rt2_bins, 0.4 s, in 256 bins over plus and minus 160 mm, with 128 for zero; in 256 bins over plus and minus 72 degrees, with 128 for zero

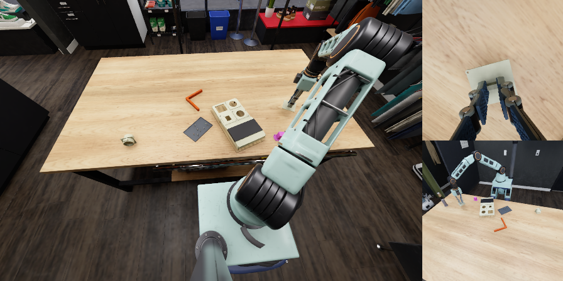R 532 -382 840, 1 0 -100, -86 51 -1, 17. Base. Camera -14 129 1428, 50 -5 -87, -9 -100 0

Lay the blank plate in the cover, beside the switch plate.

0 133 191 146 128 128 114 230 128 128 128
